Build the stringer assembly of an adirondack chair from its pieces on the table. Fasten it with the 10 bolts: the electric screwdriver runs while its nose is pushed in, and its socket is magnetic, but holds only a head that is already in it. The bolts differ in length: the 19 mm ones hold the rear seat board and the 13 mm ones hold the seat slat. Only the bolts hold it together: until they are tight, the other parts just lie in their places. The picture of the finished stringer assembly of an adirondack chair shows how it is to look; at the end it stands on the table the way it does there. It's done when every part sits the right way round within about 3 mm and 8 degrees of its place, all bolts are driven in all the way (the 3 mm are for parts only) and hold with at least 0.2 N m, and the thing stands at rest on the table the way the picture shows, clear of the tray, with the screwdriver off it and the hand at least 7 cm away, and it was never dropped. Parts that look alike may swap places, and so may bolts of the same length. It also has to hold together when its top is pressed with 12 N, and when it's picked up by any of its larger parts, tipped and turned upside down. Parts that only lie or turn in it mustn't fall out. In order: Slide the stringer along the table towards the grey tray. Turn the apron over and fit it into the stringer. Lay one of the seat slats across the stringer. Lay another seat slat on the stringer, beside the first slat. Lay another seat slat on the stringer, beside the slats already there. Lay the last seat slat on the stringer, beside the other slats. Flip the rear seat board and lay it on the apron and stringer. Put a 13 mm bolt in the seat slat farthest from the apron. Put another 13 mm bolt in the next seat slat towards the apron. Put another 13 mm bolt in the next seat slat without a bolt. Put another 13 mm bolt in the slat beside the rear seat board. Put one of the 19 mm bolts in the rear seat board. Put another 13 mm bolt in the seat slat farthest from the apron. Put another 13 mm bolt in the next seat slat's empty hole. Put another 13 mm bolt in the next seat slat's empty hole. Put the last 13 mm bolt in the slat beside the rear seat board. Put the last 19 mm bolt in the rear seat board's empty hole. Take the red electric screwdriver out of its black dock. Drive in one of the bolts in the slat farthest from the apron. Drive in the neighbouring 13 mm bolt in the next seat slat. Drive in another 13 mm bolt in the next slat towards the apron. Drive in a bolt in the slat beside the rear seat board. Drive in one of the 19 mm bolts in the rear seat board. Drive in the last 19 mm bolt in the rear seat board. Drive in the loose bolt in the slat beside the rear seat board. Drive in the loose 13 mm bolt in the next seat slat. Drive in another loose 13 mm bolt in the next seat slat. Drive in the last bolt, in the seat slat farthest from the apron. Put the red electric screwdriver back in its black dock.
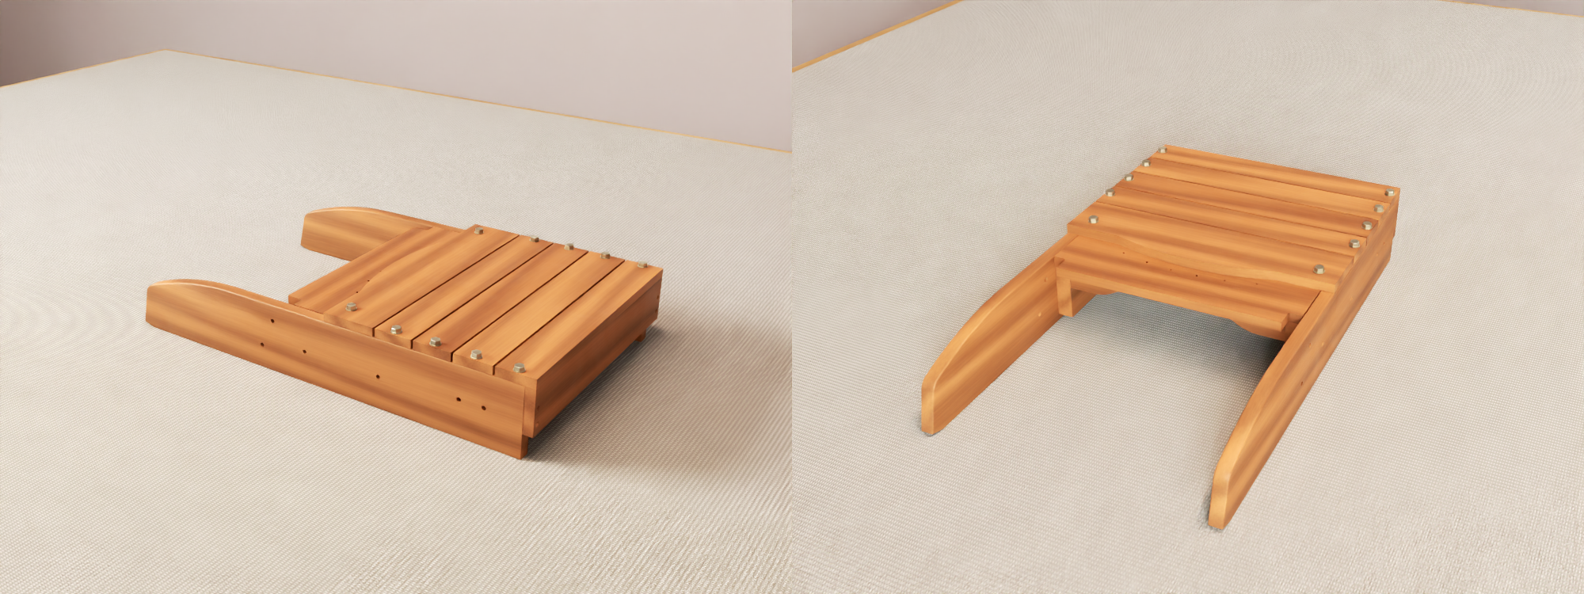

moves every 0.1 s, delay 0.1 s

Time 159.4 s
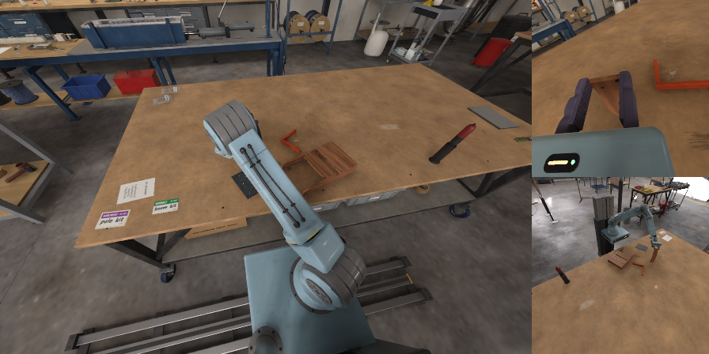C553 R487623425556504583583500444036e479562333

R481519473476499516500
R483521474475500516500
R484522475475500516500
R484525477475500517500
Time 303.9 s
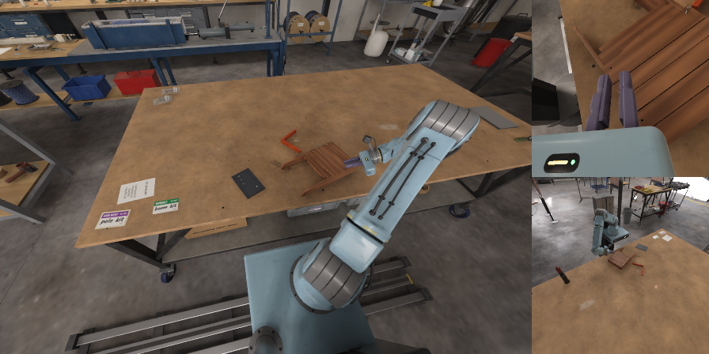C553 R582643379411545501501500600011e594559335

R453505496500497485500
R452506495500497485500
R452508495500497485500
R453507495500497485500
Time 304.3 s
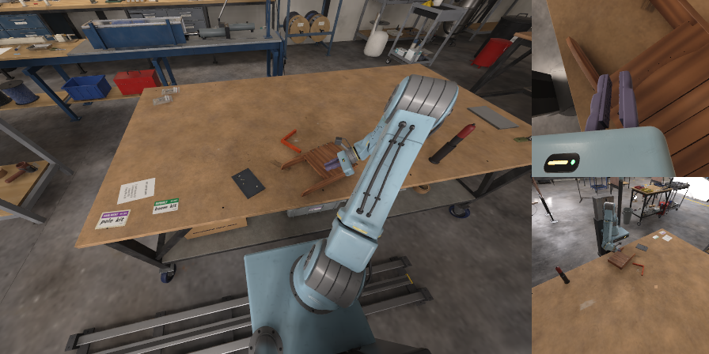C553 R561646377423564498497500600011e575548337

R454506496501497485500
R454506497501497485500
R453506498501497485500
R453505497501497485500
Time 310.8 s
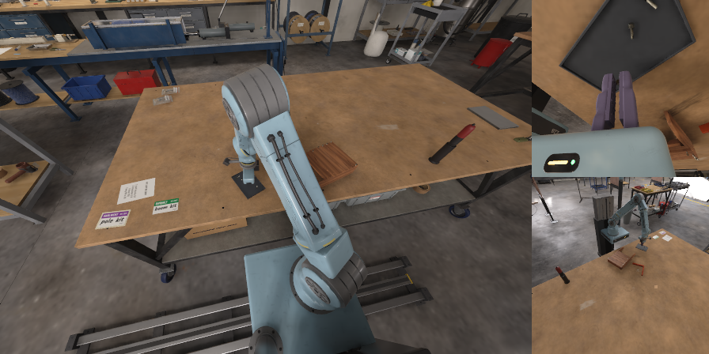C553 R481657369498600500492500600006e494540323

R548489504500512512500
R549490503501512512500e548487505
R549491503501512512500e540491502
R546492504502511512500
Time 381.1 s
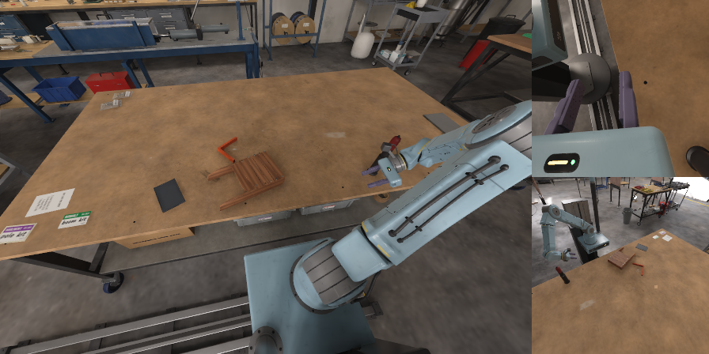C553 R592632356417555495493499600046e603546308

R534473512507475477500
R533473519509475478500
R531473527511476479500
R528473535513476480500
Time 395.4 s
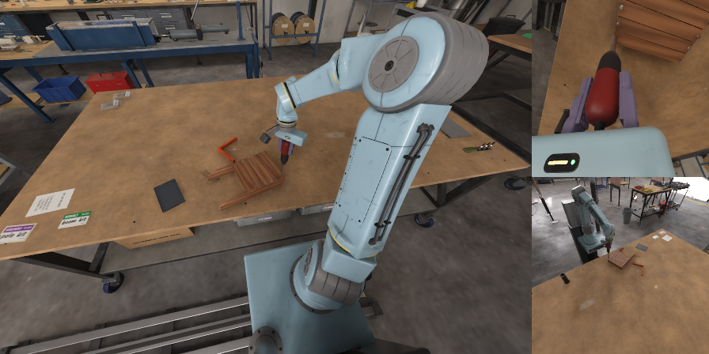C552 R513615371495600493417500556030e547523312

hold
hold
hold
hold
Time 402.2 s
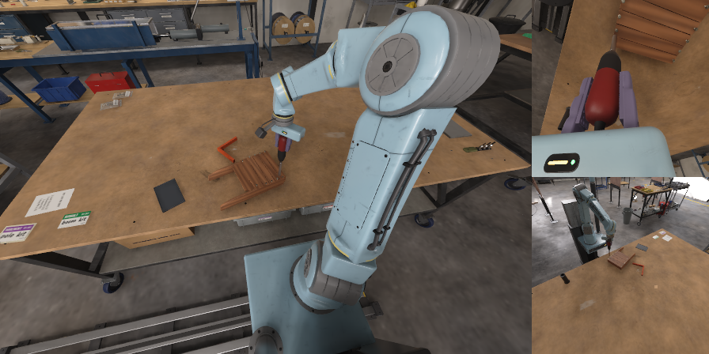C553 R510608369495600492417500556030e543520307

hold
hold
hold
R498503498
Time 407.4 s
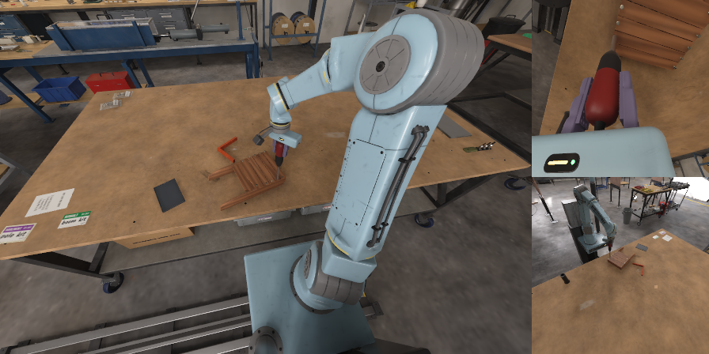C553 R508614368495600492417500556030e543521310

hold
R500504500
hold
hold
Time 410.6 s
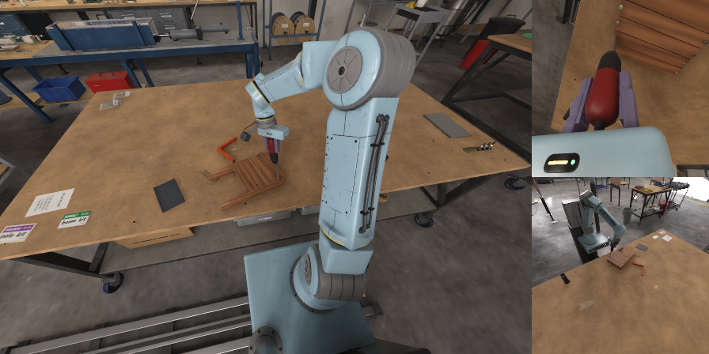C553 R501615373515597479419524554030e535529324

R488505508495500493500
R493501505496500496500
R497493502498500498500
R499486501
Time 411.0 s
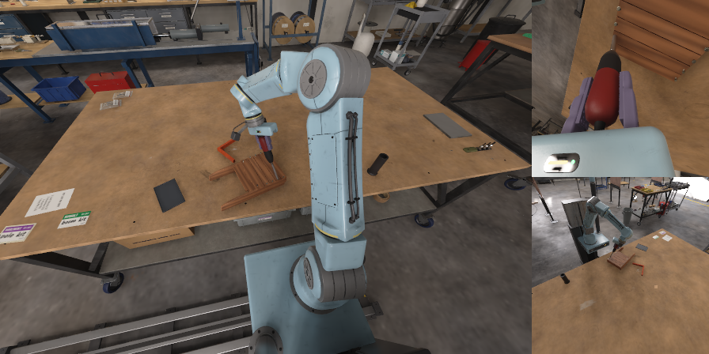C553 R496617376526592471423538551030e528535333

R504478494503500505500
R512473486508500512500
R519475479513500518500
R522482476515500522500
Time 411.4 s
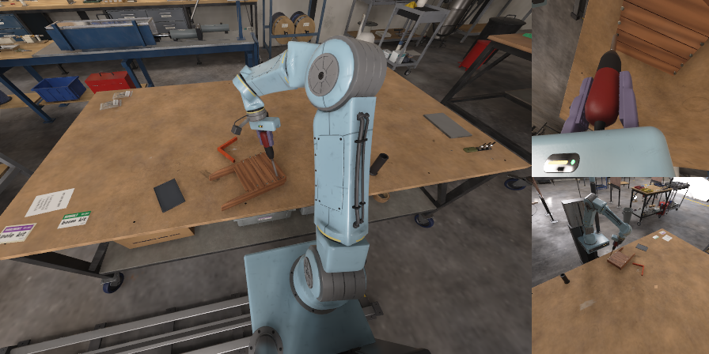C553 R498609374519595476420529553030e532529324

R518494480512500518500
R509506490506500509500
R501511498
R500507500
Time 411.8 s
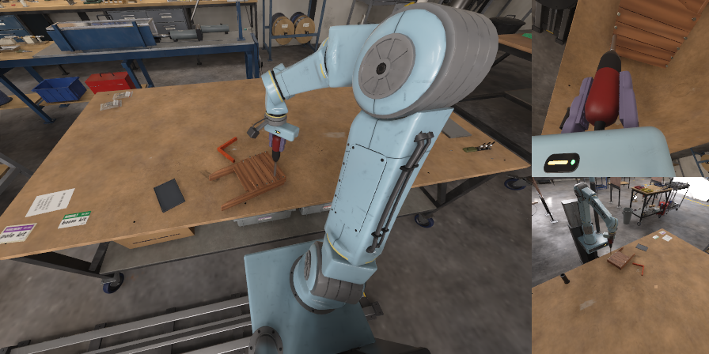C552 R505606366495600493417499555030e540519305

hold
hold
hold
hold
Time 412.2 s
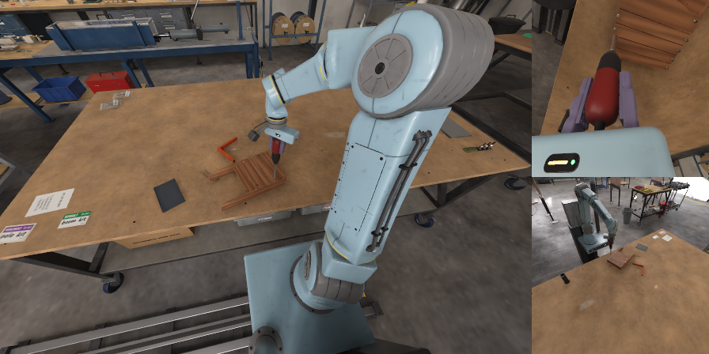C553 R505608366495600493417500555030e540519305

hold
R499501499
R496505495
R494508493
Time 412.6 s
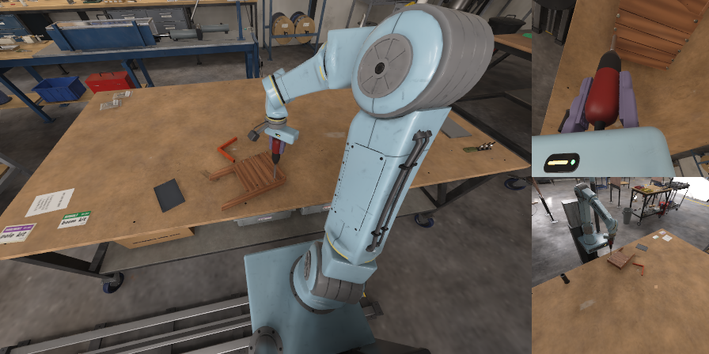C553 R505609366495600493417500555030e540519305

R495507496
R498505499
R500503500
R500501500
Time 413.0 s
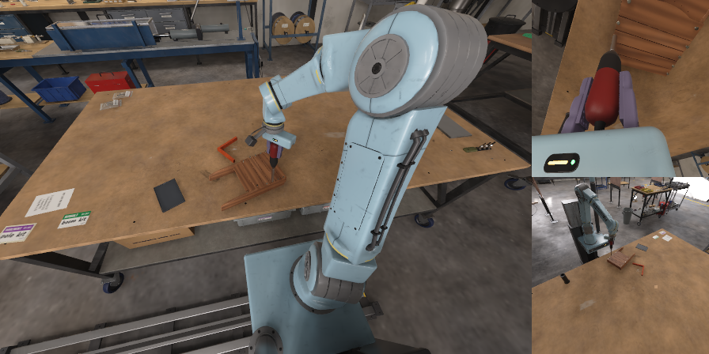C553 R503612364495600493417500555030e539520306

R501501501
hold
R501501500
hold
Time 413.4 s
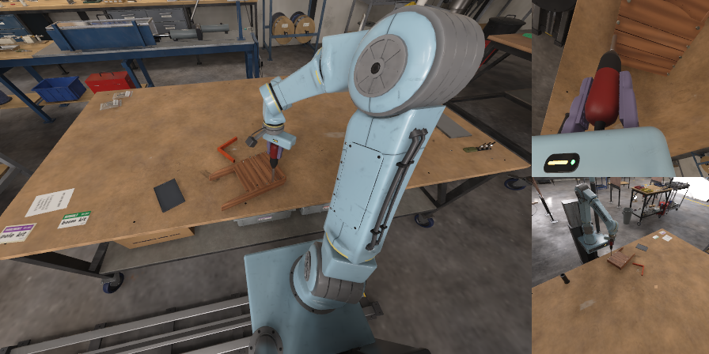C553 R503613364495600493417500555030e540520307

R500502500
hold
R500502500
R500503500
hold
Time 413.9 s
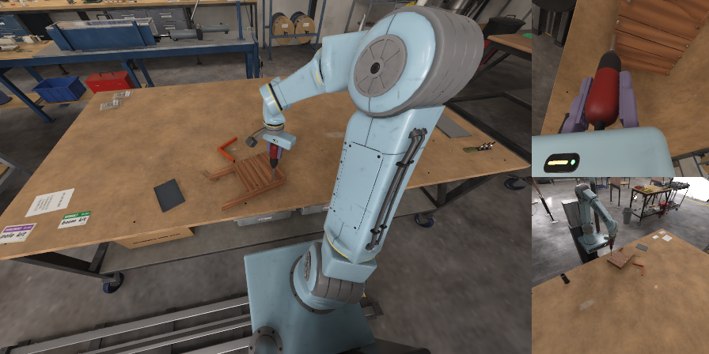C553 R503613365495600493417500555030e540520307

hold
hold
hold
R500503500
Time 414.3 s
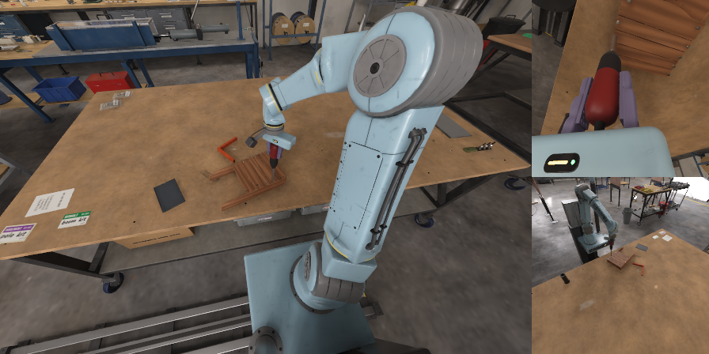C553 R503613365495600493417500555030e540520307

hold
hold
R500503500
hold
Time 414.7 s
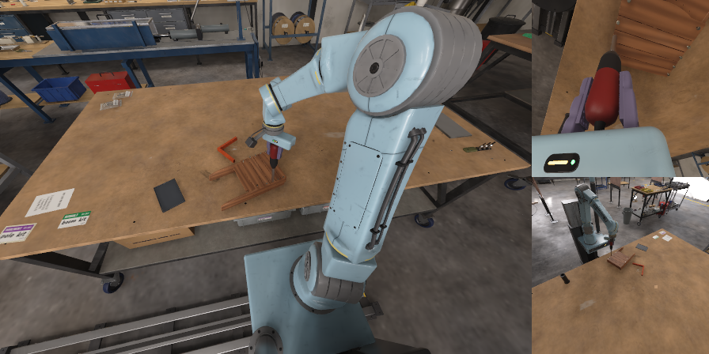C553 R503613365495600493417500555030e539520307

hold
R500503500
hold
R500503500
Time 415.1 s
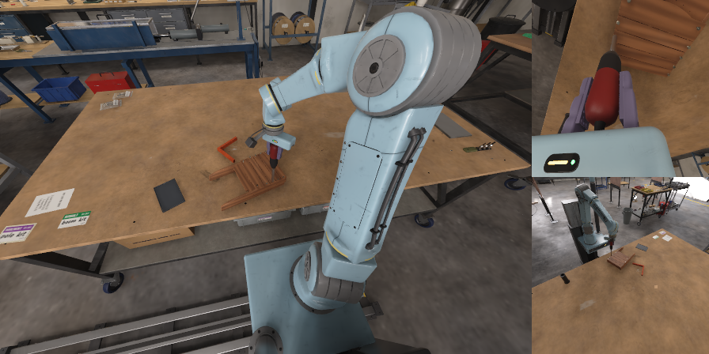C553 R503613365495600493417500555030e539520307

hold
hold
hold
hold
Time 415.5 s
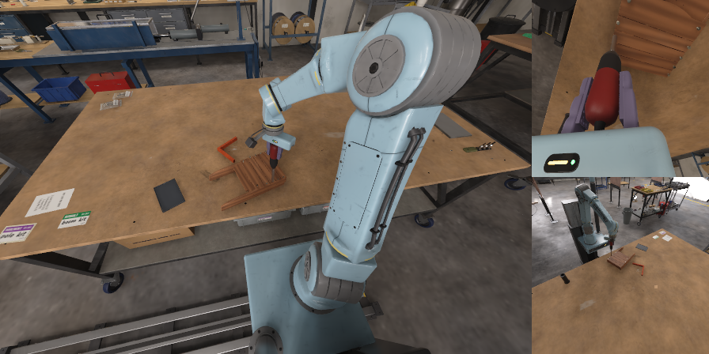C553 R503613365495600493417500555030e539520307

hold
hold
R500503500
hold
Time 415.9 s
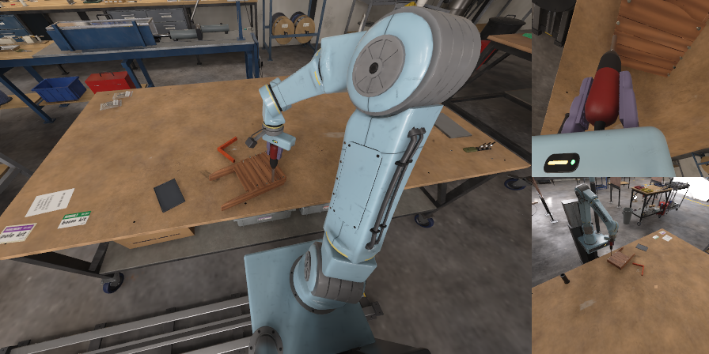C553 R503613365495600493417500555030e539520307

R500503500
hold
R500503500
hold
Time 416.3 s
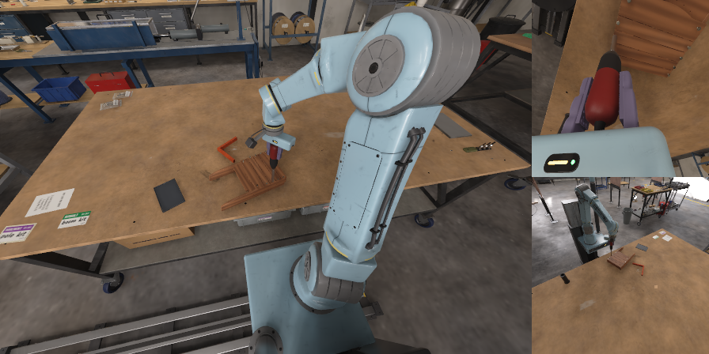C553 R503614365495600493417500555030e539520308

R500503500
R501503500
hold
R500503500
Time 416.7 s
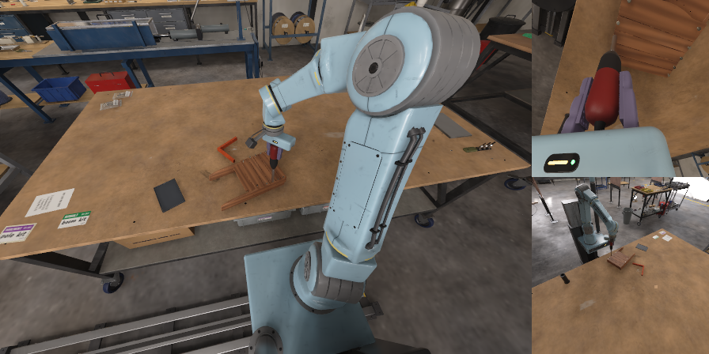C553 R503614365495600493417500555030e539520308

R500504500
hold
hold
R500503500
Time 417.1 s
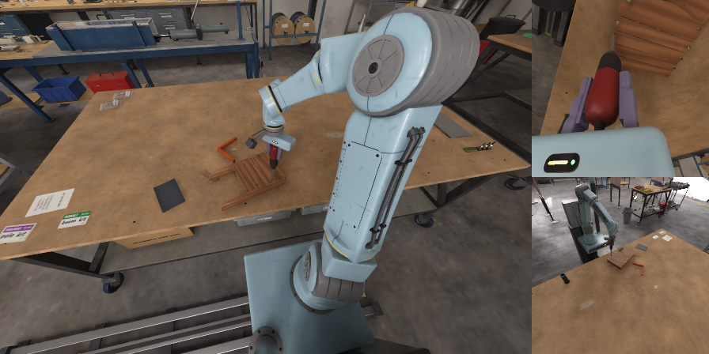C553 R503614365495600493417500555030e539520308

hold
hold
R500504500
hold
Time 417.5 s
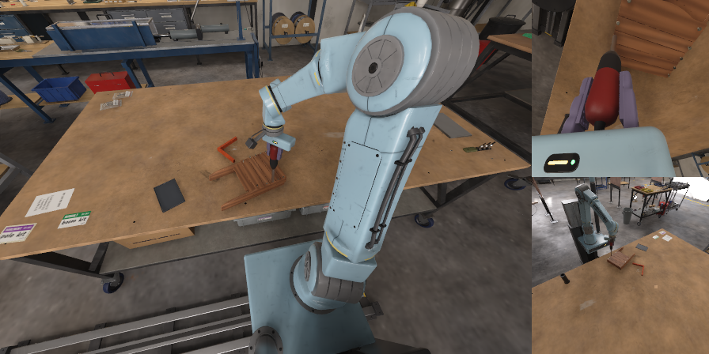C553 R503614365495600493417500555030e539520308

hold
R501504500
hold
hold
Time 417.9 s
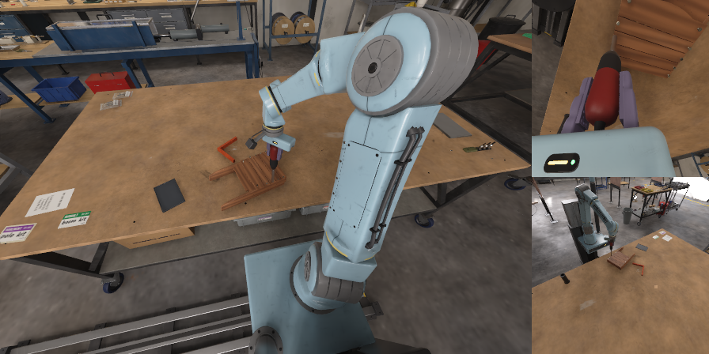C552 R503615365495600493416500554030e539520308

hold
hold
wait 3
R500504500
hold
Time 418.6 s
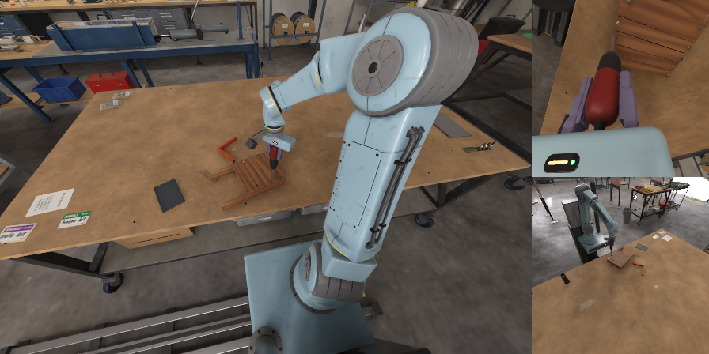C553 R503615365495600493417500555030e539520308

hold
hold
hold
hold
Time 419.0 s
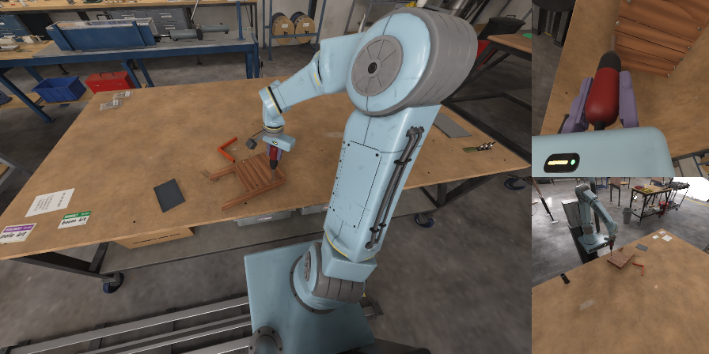C553 R503615365495600493417500555030e539520308

hold
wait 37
R500501500
R500498501
R498498502498501498500
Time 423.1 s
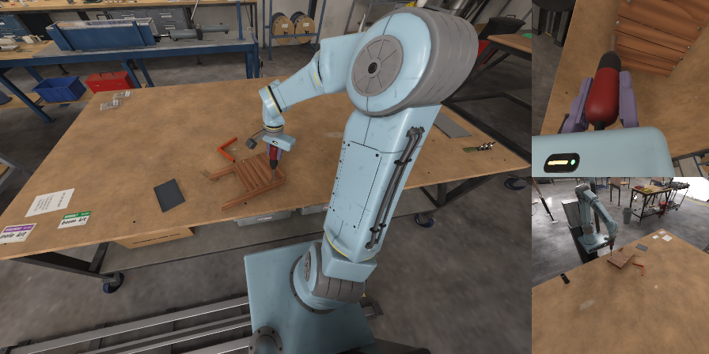C553 R503614365495600493417500555030e539520308

R494500504497501496500
R489501507495500493500e494509523
R484502510493500490500
R482505512492500489500
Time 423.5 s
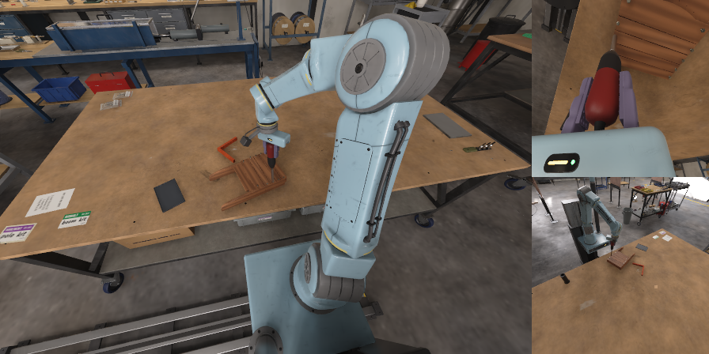C553 R500614367504599486417511555030e538523313

R482506512493500489500
R483507511493500490500
R485507510493500491500
R489504507496500494500
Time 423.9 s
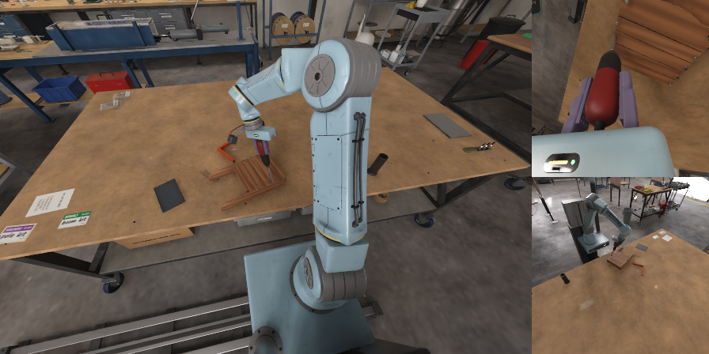C553 R492617371523594473422534552030e529531328

R494499504499500497500
R498491502
R501483500500500501500
R507475493504500507500
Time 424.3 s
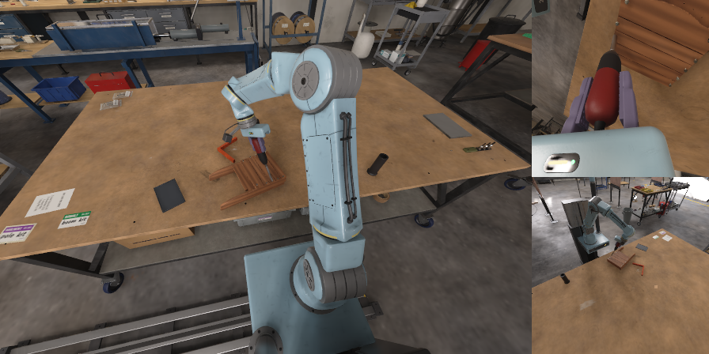C553 R490616373527592471423538551030e525535331

R514472484509500514500
R520476477514500520500
R522484475515500522500
R515497482510500515500
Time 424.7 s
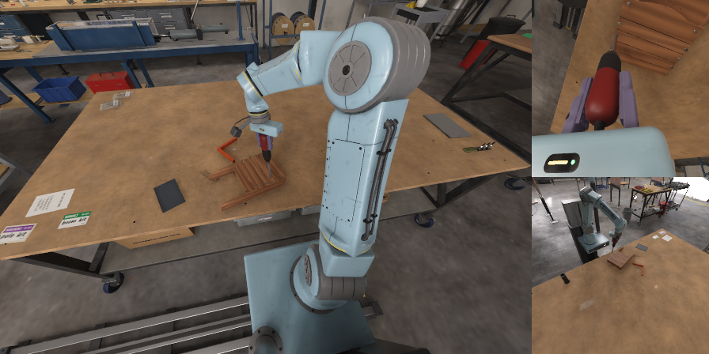C553 R497606366504599486417511555030e534523315

R506509493504500506500
R500511500
hold
R500499500
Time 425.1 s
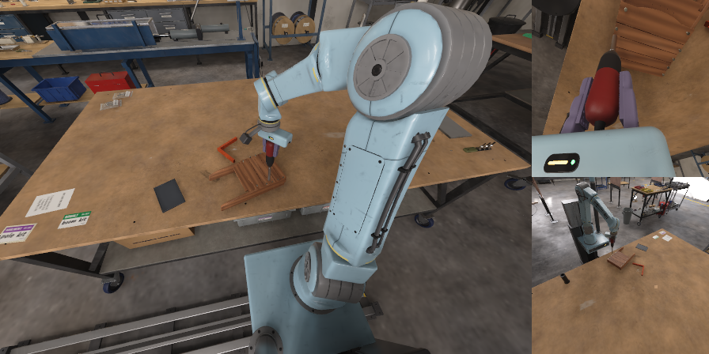C553 R499608363494600493417499556030e538519304

hold
hold
hold
hold
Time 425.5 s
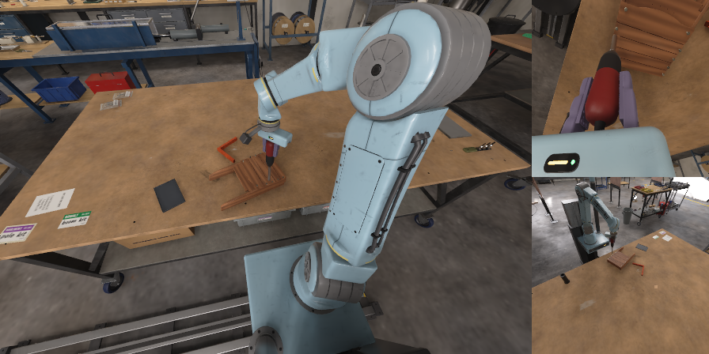C553 R499608363494600493417499556030e538519304

hold
R497502498
R491506496
R491508495
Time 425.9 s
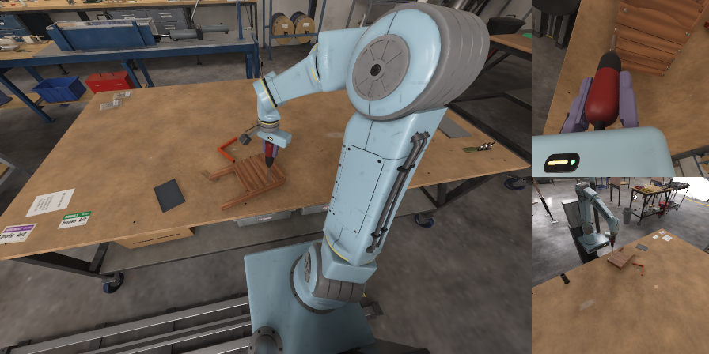C553 R498609362494600493417499556030e538519304

R495507497
R499505499
R500503500
R501502500
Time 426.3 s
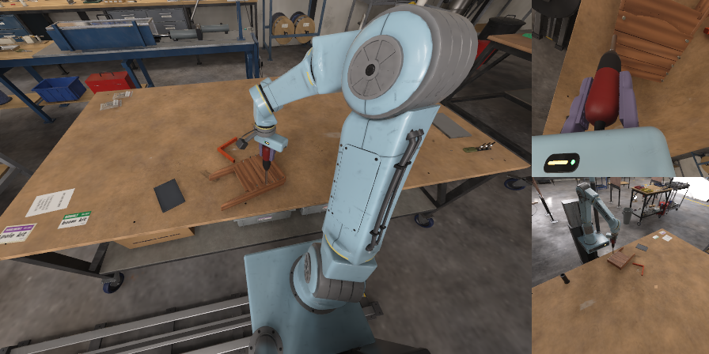C553 R496612361494600493417499556030e537520306

R501501500
R501501500
R501501500
R500501499
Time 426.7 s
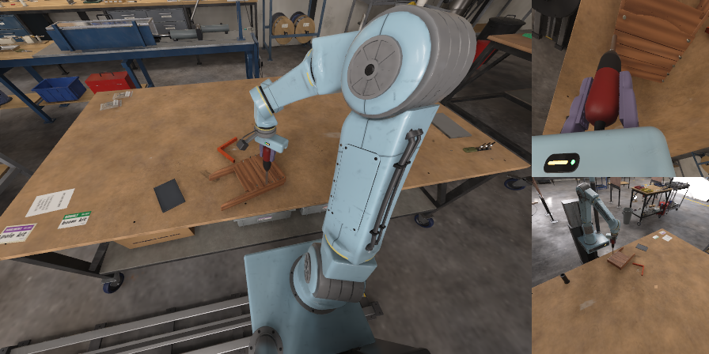C553 R497613361495600493417499556030e537520306

R500502499
hold
hold
R500502500
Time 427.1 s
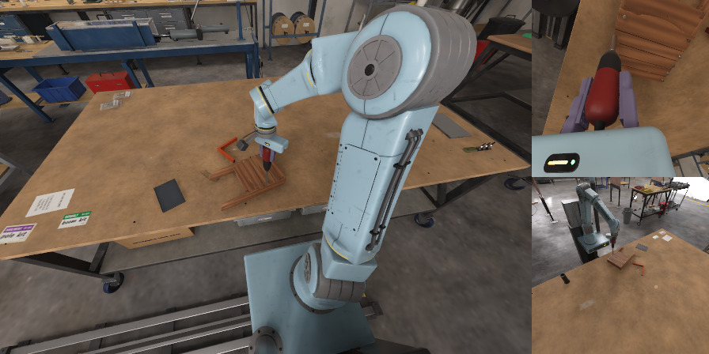C553 R497613361495600493417499556030e537520306

R500503500
hold
hold
R500503499
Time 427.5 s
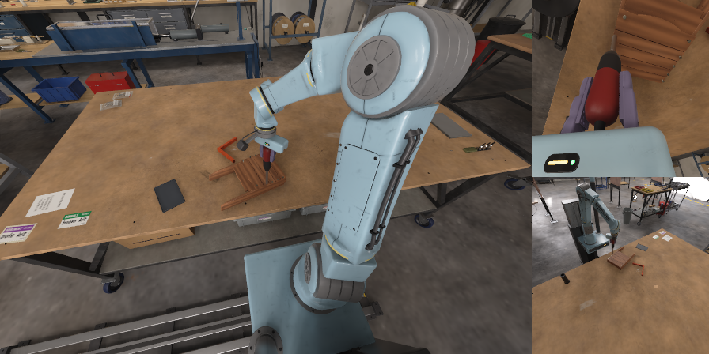C553 R497613361495600493417499556030e537520306

hold
hold
hold
hold
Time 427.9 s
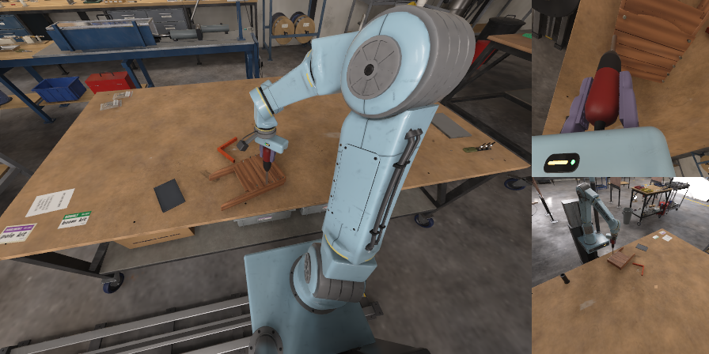C553 R497613361495600493417499556030e537520306

hold
R500503500
hold
hold
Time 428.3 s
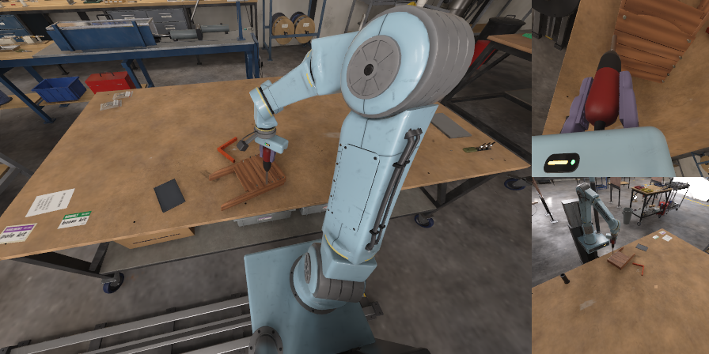C553 R497613361495600493417499556030e537520306

R500503499
hold
hold
hold
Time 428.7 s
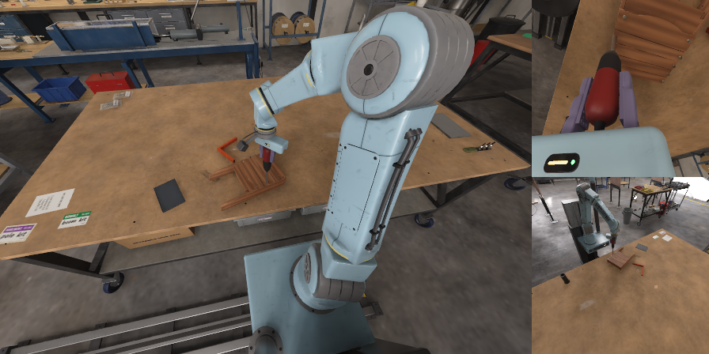C553 R497614361495600493417499556030e537520306

hold
hold
hold
R500503500
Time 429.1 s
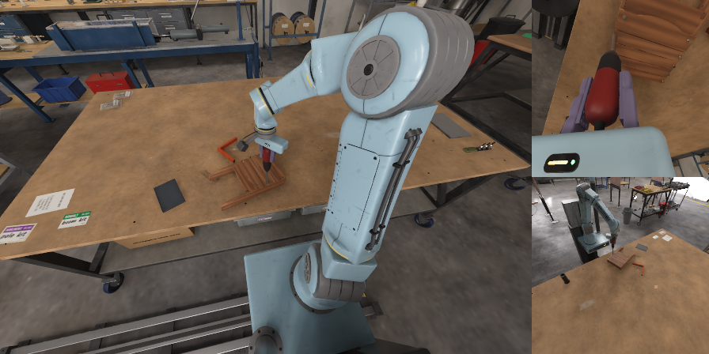C553 R497614361495600493417499556030e537520306

hold
hold
hold
hold
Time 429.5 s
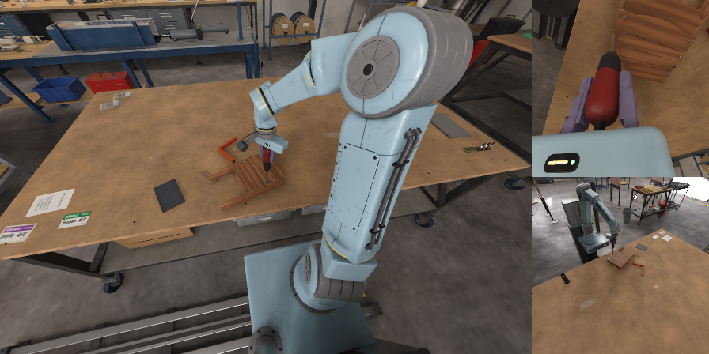C553 R497614361495600493417499556030e537520307

R500503500
hold
R500503499
R500503499
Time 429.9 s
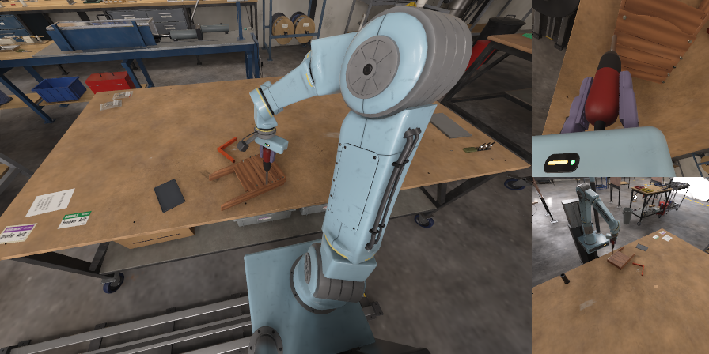C553 R497614361495600493417500556030e537520307

hold
R500503500
hold
hold
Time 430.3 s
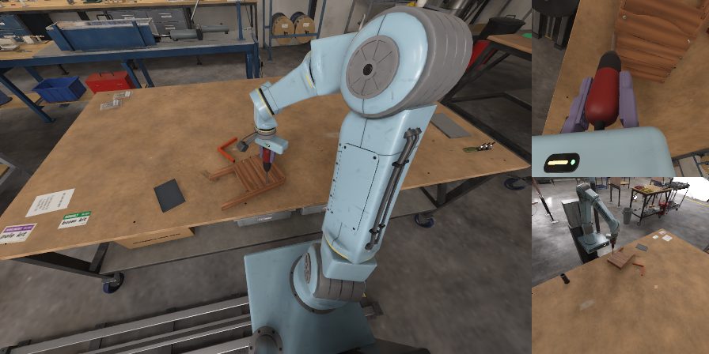C553 R497614361495600493417499556030e537520307

R500504499
hold
hold
R500503500
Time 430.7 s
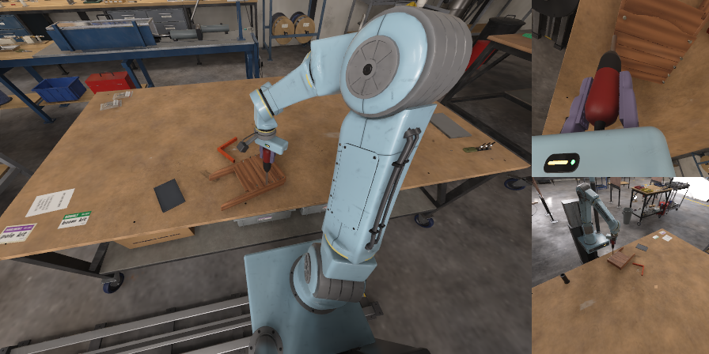C553 R497615361495600493417499556030e537520307

hold
hold
hold
hold
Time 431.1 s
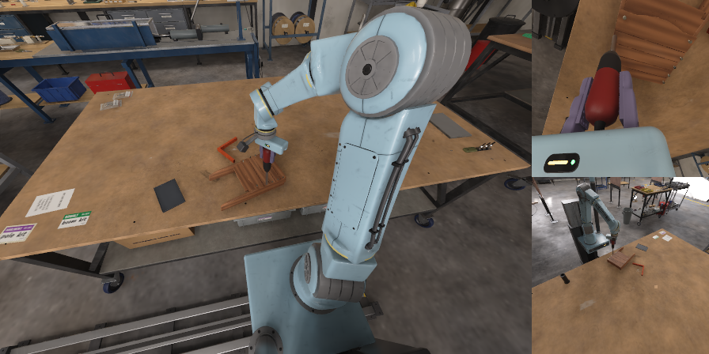C553 R497615361495600493417499556030e537520307

R500504499
hold
hold
hold
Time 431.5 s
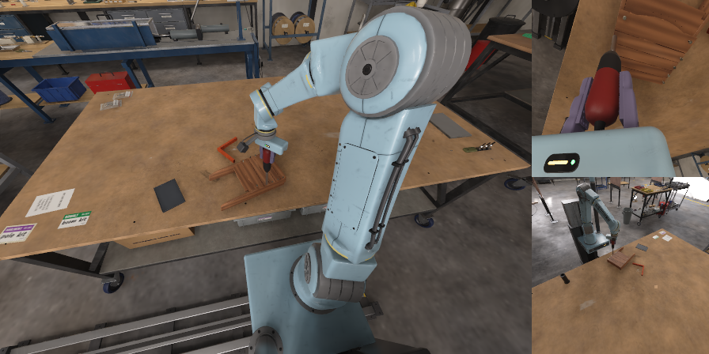C553 R497615361495600493417499556030e537520307

hold
hold
R500504500
hold
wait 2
